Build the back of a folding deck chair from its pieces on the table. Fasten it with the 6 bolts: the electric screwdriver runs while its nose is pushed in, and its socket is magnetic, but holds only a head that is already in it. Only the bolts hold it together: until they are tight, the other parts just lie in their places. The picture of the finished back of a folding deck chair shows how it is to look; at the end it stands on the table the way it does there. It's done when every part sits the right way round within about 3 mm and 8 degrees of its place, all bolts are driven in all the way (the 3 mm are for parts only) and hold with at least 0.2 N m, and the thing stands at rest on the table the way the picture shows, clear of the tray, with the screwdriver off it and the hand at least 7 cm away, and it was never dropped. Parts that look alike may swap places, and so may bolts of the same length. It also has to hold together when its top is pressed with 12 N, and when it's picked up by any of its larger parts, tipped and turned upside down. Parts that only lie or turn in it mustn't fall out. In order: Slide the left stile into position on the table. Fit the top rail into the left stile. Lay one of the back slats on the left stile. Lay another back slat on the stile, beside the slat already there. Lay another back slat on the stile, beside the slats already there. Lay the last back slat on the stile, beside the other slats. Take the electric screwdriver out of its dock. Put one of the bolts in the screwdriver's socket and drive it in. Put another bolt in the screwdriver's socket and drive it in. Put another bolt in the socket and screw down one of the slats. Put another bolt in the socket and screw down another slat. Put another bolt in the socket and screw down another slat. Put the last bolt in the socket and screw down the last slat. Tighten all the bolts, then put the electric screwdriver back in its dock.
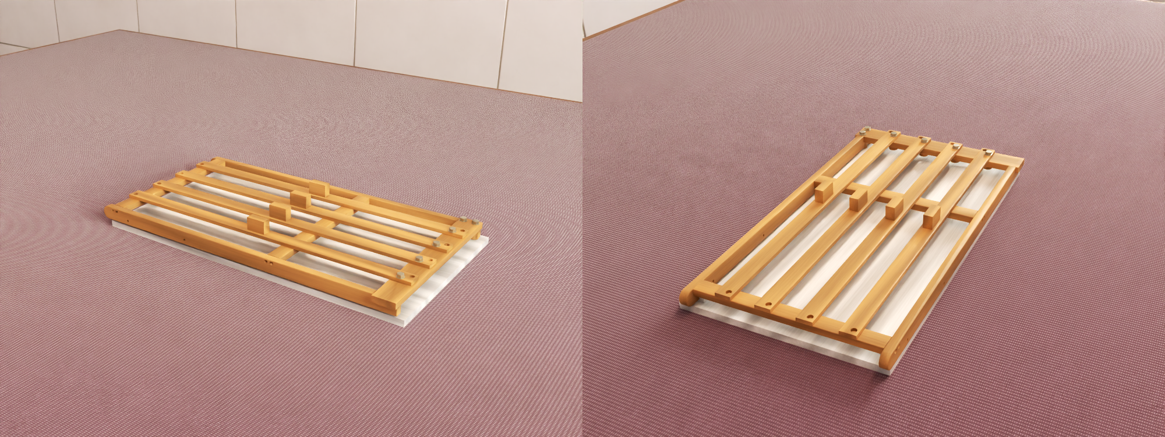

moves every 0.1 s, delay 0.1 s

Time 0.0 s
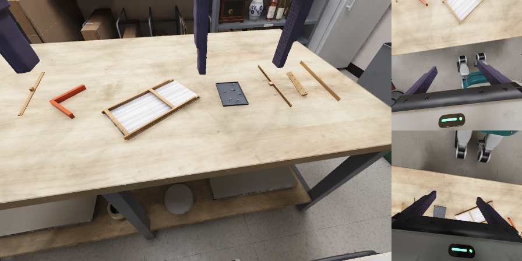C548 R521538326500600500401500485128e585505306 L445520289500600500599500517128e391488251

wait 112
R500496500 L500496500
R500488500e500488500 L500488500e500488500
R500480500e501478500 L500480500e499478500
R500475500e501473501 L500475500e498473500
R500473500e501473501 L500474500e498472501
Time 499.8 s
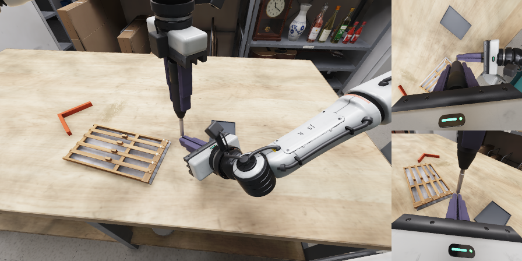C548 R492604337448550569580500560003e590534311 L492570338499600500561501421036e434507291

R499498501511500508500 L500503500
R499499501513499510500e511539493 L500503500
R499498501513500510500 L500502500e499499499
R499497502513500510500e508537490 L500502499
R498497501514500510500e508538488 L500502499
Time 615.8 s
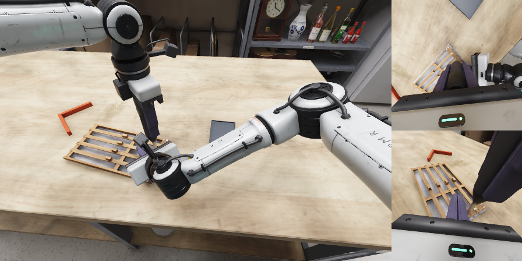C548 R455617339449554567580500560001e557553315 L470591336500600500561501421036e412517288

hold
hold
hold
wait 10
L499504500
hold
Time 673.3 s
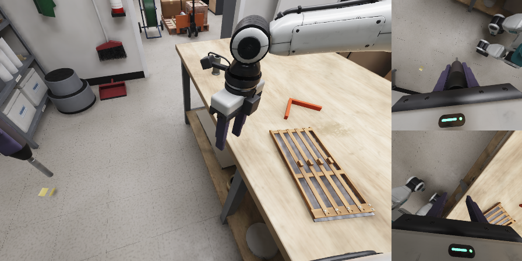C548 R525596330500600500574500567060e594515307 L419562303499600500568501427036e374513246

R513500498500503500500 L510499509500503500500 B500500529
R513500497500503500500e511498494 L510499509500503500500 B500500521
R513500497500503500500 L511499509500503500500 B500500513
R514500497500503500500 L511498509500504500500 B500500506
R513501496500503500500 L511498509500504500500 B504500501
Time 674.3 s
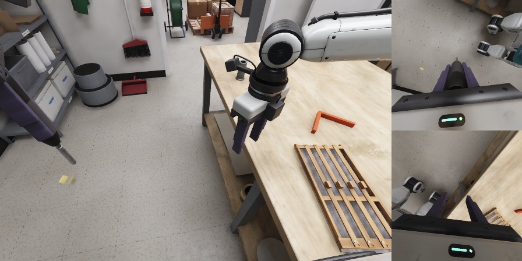C548 R536597328500600501580500561060e604516303 L428563311499600500561500421036e379511259

R500500500 B555500500
B560500500
B563500500
B566500500
B568500500
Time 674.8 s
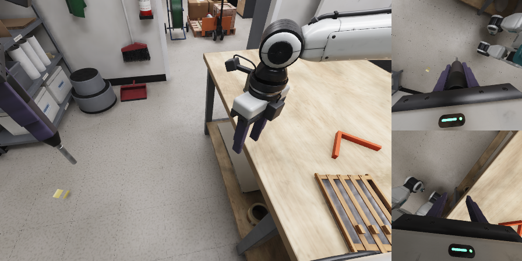C548 R536597328500600501580500561060e604516304 L428562311499600500561500421036e378511260

B568500500
B566500500
B563500500
B559500500
B554500500
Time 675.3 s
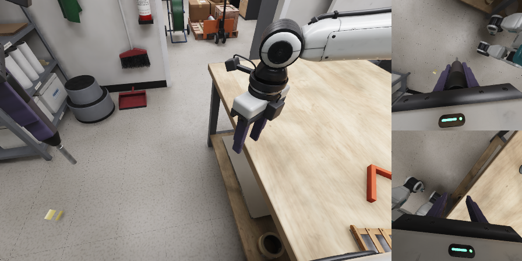C548 R536597328500600501580500561060e605516300 L428563311499600500561500421036e379511256

B548500500
B540500500
B532500500
B523500500
B513500500
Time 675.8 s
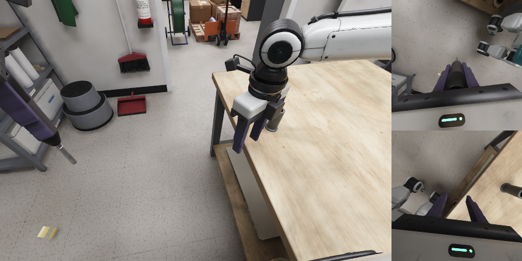C548 R536597328500600500580500561060e605516301 L428563310499600499561500421036e379510257

B505500499
R502499498500501500500 L502498500501501500500 B500500494
R506500498500502500500 L505498503501502500500 B499500485
R511500497500503500500 L510499507500503500500 B500500475
R515500496500504500500 L513498510500503500500 B501500466
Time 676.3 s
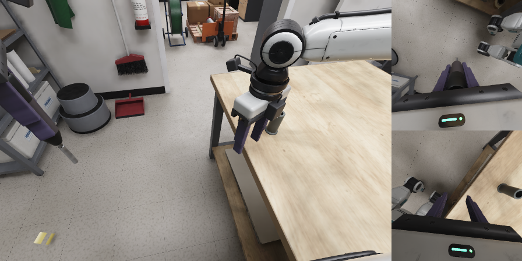C548 R538597327500600500581500559060e608516298 L429563312499600500559501419036e381510260

R516500495500504500500 L513498510500504500500e511494511 B501500458
R515500495500504500500e513500489 L513498509500504500500 B500500451
R514500495500503500500 L513498508500504500500 B500500444
R513500495500503500500 L512499508501503500500 B500500437
R512500495500503500500 L511499508501503500500 B500500431
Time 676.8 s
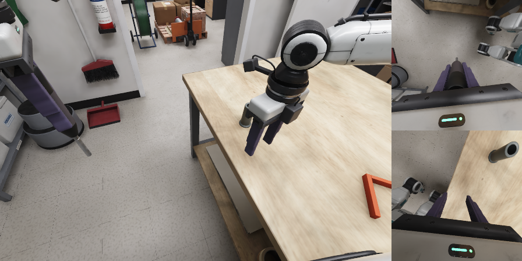C548 R545597325500600500584500554060e612516294 L435562316500600500554500416036e385508263

R511500495500503500500 L510499506500503500500 B500500427
R509500496500503500500 L509498505500502500500 B500500424
R507500496 L507498504501502500500 B500500421
R505500497500501500500 L505499503 B500500420
R504500498 L504499501500501500500 B500500420
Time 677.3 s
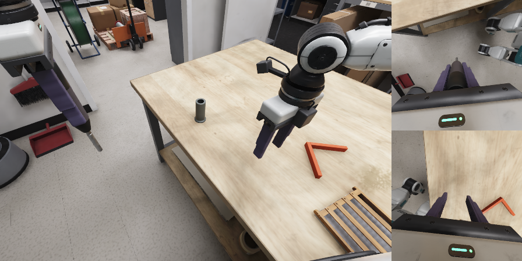C548 R551597322499600501587500549060e620518286 L441562320499600500549500413036e390507271

B500500421
R500500500 B500500422
R498499501 L498498499 B500500426
R496499502500499499500 L496498498501499500500 B500500430
R494500502 L493499496501498500500 B500500435
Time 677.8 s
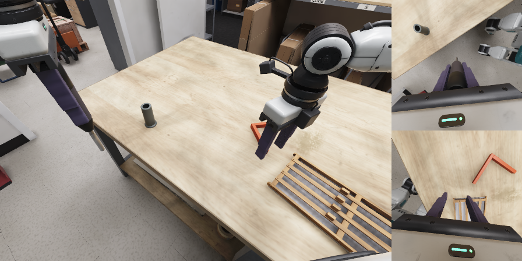C548 R551597323499600501587500549060e619518287 L441562320499600500549500413036e390507270

R492500503500498500500 L492499495500498500500 B500500441
R490500504500497500500 L491499494500497500500 B500500449
R489500504500497500500 L490498493500497500500 B500500456
R487500504500497500500 L489498492500497500500 B500500464
R487500505500497500500 L488498491500497500500 B500500473
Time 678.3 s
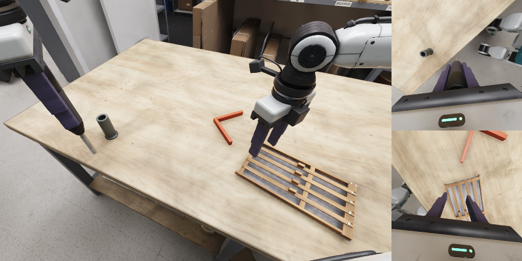C548 R546597324500600501585500552060e614517293 L437562317499600500553501415036e385508264

R486500505500496500500 L487499490500496500500 B500500483
R485499505500496500500e486494510 L486499490500496500500e491500486 B500500492
R484499504500496500500 L486499490499496500500
R487500504500497500500 L489498491499497500500
R492501502500498500500 L493499494500498500500
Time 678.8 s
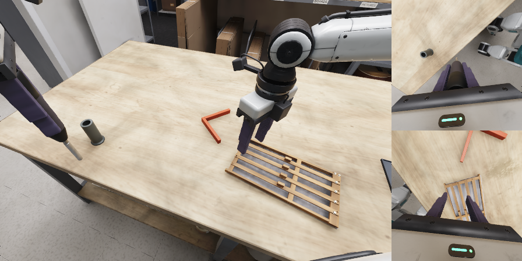C548 R538596327500600500581500559060e606515299 L429562312499600500559500420036e380510257

R497500501
L500498499
hold
R499500500
R499500500500499500500 L499499500
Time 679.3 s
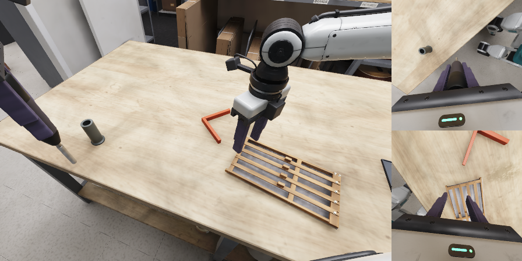C548 R536597328500600500580500560060e605515300 L428562311499600500560500420036e379510256

hold
L500499500
hold
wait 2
L498499505500499500500
L495499513500498500500
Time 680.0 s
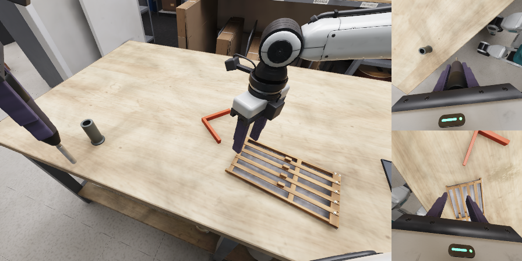C548 R536597328500600500580500560060e605515300 L428562311499600500560501420036e379510256

L491500525500497500500
L487502537500495500500
L484503545500494500500
L483503547501493500500e519499524
L483502548502493501500
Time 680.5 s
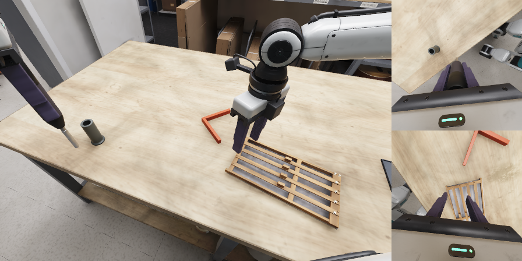C548 R536597328500600500580500560060e605515300 L421564329500600498567499426036e386511267

L483502547502494501500
L484503543501494501500
L485503539501494500500
L489501529501496500500
L494499518501498501500
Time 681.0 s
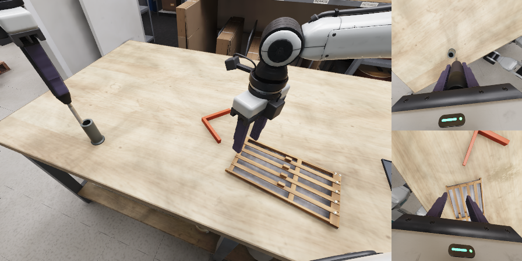C548 R536596328500600500580500560060e605515300 L412566352500600499575499434036e401513281

L497498508
hold
L500498500
hold
hold
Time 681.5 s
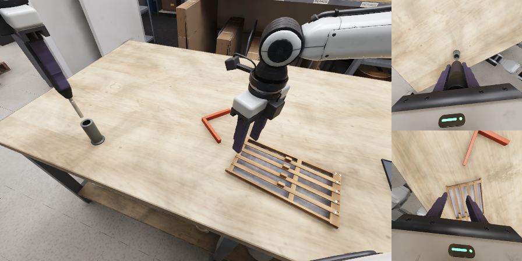C548 R536596328500600500580500560060e605515300 L411566355499600499576500435036e403513282

hold
L500498500
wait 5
L501503500e498498499
L501509500
L500519500
L500531500500499500500
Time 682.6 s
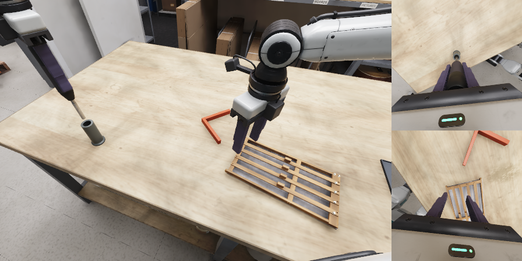C548 R536597328500600500580500560060e604516300 L412570355499600500576500435036e401516282

L500538501
L501542501e493517499
L500536500
L500526499
L500516499
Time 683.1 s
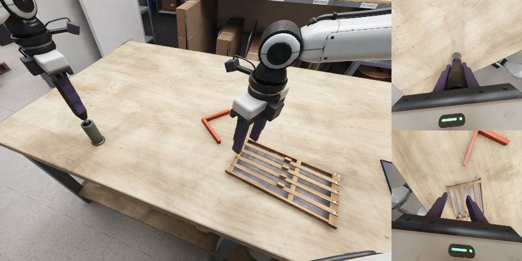C548 R536597328500600500580500560060e605516300 L412591355499600499576500435036e398524282

L500510499
L500505500
L500503500
hold
L501500500501500499524
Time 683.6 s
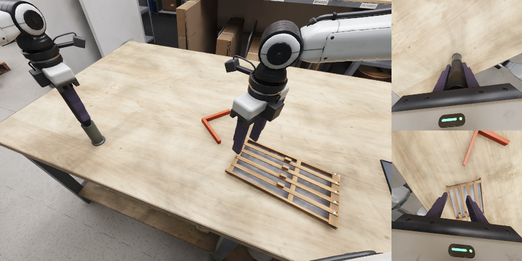C548 R536597328500600500580500560060e605516300 L411595355499600499576500435036e398526282

L501501501
hold
L501500500
L500500499
hold
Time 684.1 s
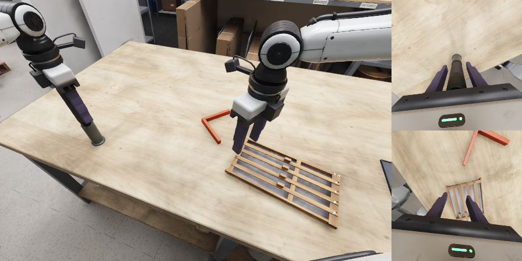C548 R536597328500600500580500560060e604516300 L412596355500600500576500435060e397526282

hold
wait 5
L500496500500500500510
L500488500
L500475500500500500514
L500463499e506481500
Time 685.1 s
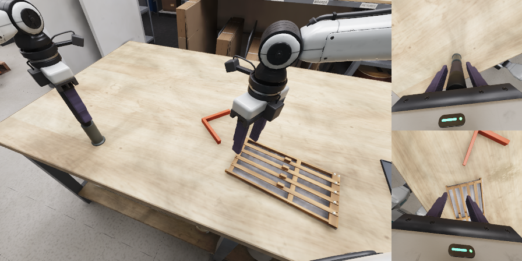C548 R536597328500600500580500560060e604516300 L412593355500600500576500435060e397525282

L500455499500500500503
L501452499
L501454499
L500460499
L499469500499500501503
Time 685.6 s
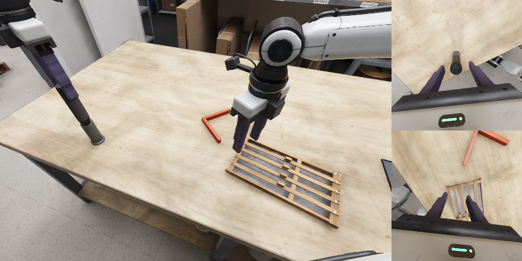C548 R536596328500600500580500560060e605515300 L412569355500600500576500435077e401514281

L499480500
L500490500
L500496500500500500500
hold
hold
